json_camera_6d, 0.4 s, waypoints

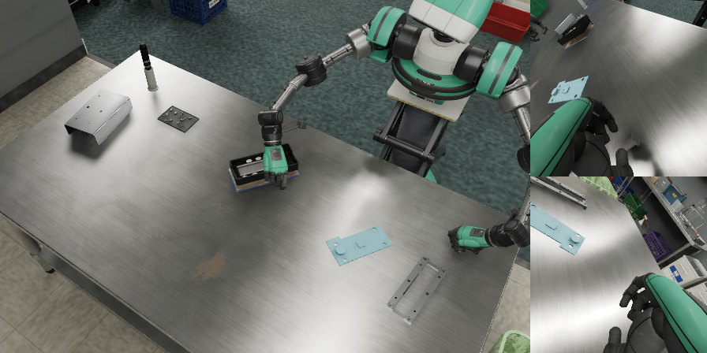R 46 20 1548, -4 69 73, 20 72 -67, 17, tips 17 24 106, 17 70 108, 7 44 74, -10 40 66, -22 39 60. L 642 232 1516, 1 63 78, 84 42 -35, 14, tips 17 -26 107, 17 -67 107, 6 -43 74, -10 -40 66, -21 -39 60. Base. Camera 1349, -1 -63 -77
{"right": {"position": [0.046, 0.020, 1.548], "rotation": [0.979, -0.122, 0.166, 0.202, 0.718, -0.666], "gripper": 0.017, "thumb": [0.017, 0.024, 0.106], "index": [0.017, 0.070, 0.108], "middle": [0.007, 0.044, 0.074], "ring": [-0.010, 0.040, 0.066], "little": [-0.022, 0.039, 0.060]}, "left": {"position": [0.642, 0.232, 1.516], "rotation": [0.541, -0.654, 0.528, 0.841, 0.415, -0.347], "gripper": 0.014, "thumb": [0.017, -0.026, 0.107], "index": [0.017, -0.067, 0.107], "middle": [0.006, -0.043, 0.074], "ring": [-0.010, -0.040, 0.066], "little": [-0.021, -0.039, 0.060]}, "base": [0.000, 0.000, 0.000]}

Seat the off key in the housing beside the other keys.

{"right": {"position": [0.046, 0.020, 1.547], "rotation": [0.979, -0.122, 0.166, 0.202, 0.718, -0.666], "gripper": 0.018, "thumb": [0.017, 0.024, 0.106], "index": [0.018, 0.069, 0.108], "middle": [0.007, 0.044, 0.074], "ring": [-0.010, 0.040, 0.067], "little": [-0.021, 0.039, 0.060]}, "left": {"position": [0.642, 0.249, 1.535], "rotation": [0.547, -0.651, 0.526, 0.837, 0.420, -0.351], "gripper": 0.014, "thumb": [0.017, -0.026, 0.106], "index": [0.018, -0.067, 0.107], "middle": [0.006, -0.043, 0.074], "ring": [-0.010, -0.040, 0.066], "little": [-0.021, -0.039, 0.059]}, "base": [0.000, 0.000, 0.000]}
